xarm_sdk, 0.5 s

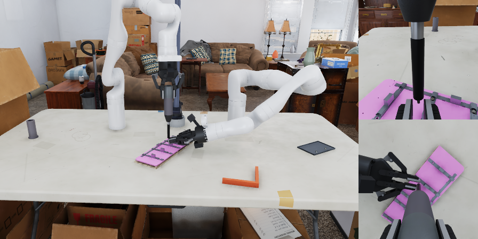R 410 -10 291, -1 0 -100, 20 -98 0, 38. L 412 14 82, -8 -96 -26, -100 8 0, 12. Camera 1581 91 585, -94 -4 -33, -5 100 0
right.set_servo_cartesian([410.0, -9.7, 290.7, -179.8, 0.5, 11.5])
right.set_gripper_position(377)
left.set_servo_cartesian([412.0, 14.2, 81.8, -179.6, -74.7, -95.1])
left.set_gripper_position(119)

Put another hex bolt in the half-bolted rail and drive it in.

right.set_servo_cartesian([408.5, -9.9, 284.8, -179.8, 0.4, 11.5])
right.set_gripper_position(283)
left.set_servo_cartesian([408.2, 30.9, 80.5, -178.6, -69.9, -99.3])
left.set_gripper_position(0)
